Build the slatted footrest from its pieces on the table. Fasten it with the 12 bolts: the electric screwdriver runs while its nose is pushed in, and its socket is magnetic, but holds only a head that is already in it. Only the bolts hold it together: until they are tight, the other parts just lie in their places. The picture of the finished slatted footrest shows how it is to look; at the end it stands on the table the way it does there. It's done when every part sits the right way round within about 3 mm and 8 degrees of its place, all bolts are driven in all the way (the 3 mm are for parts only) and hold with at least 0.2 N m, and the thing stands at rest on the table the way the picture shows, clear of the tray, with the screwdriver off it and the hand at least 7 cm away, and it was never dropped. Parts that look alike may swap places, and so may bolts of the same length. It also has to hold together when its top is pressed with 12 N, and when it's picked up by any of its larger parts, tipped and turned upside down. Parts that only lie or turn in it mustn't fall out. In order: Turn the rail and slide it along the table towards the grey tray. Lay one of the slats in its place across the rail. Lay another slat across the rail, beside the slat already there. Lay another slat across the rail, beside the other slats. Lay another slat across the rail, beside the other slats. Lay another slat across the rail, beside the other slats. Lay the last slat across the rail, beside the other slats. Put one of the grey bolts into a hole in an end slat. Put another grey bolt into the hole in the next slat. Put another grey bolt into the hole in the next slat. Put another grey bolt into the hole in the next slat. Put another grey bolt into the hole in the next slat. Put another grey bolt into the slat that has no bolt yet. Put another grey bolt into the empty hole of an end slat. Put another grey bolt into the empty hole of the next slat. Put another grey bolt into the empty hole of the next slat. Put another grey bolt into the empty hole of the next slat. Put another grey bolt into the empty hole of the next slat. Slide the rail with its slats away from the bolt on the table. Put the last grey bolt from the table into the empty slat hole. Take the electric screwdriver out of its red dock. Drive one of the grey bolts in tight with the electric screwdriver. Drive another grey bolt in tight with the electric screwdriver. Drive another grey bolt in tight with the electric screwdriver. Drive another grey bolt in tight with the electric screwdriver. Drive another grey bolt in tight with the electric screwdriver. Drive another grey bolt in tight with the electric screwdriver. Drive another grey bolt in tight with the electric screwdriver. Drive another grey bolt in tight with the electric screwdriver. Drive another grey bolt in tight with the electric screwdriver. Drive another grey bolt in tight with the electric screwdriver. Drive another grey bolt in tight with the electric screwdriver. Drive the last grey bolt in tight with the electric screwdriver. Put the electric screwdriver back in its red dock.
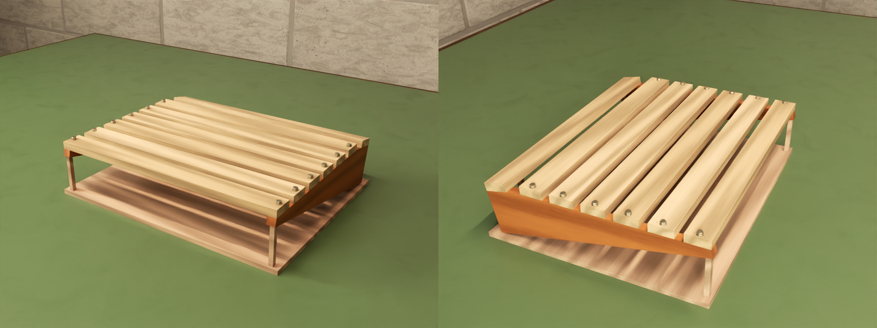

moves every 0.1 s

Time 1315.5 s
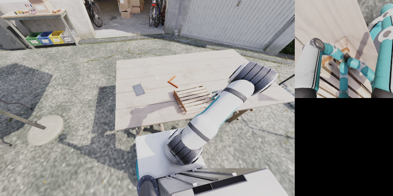C555 R654685364500600500403500475015t500485631i598468641m510511631r491513632l403469641e591563310 E489555

R500474509i515495489m500501501l485495489
R498470519t500501499i508497494m499500500r501498499l492497494
R498477517t500502499i497501503m499499499r502498499l504501503
Ri495501504
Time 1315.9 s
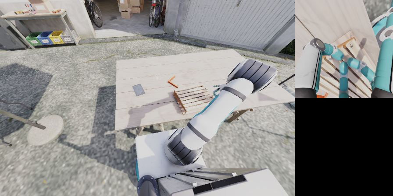C555 R654674370500600500403500475013t500486631i608465634m509512632r491512632l392465633e588561311 E489555

R500498500i497501502l506502505
Rt500498501i505498496m500500501r499501501l493498494
Ri508498493
Ri507498494
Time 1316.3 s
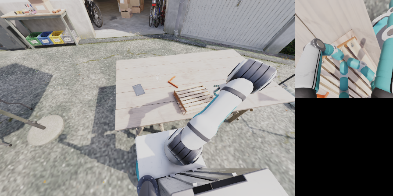C555 R654674370500600500403500475013t500485632i609464632m509512632r492512632l390465632e588561311 E489555

Rt500500501
hold
hold
hold
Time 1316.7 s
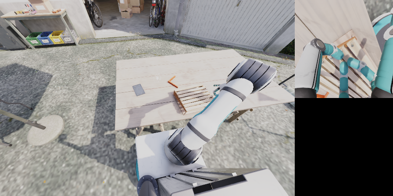C555 R654674370500600500403500475014t500485633i613463629m509512632r491512632l387464629e588561311 E489555

hold
hold
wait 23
R494498501500499500500
R487496503500497500500
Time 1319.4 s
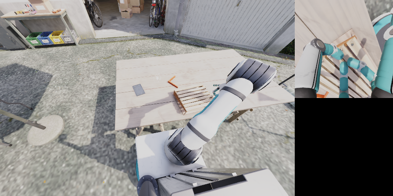C555 R653674371500600500403500474014t500485633i613463629m509512632r491512632l387464629e588561311 E489555

R476494505500495500500
R467493506500493500500
R457494509500491500500
R450494511500489500500
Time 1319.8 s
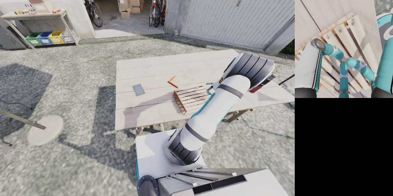C555 R638672375500600500407500463014t500485633i613463629m509512632r491512632l387464629e581556311 E489555

R447497512500489500500
R447500512500489500500
R448500512500488500500
R448498512500488501500
